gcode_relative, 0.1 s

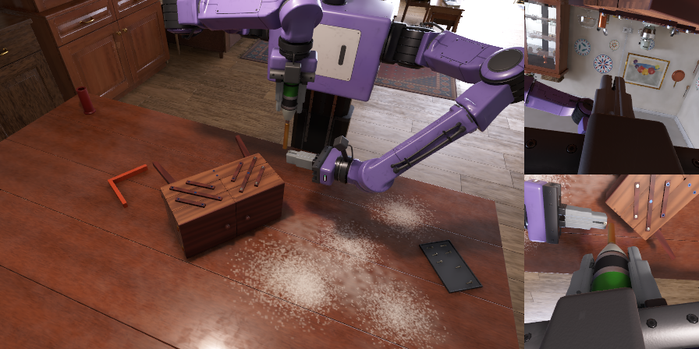R 425 3 381, 0 0 -100, 26 -97 0, 37. L 426 24 230, -10 -98 -14, 99 -10 0, 2. Base. Camera 1066 182 785, -68 -25 -69, -38 93 3

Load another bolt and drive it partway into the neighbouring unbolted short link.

T1 G91 G1 X0.0 Y0.0 Z0.0 A0.0 B0.0 C0.0 S27.0
T2 G91 G1 X-0.3 Y-1.7 Z0.0 A0.0 B0.0 C0.0 S0.0
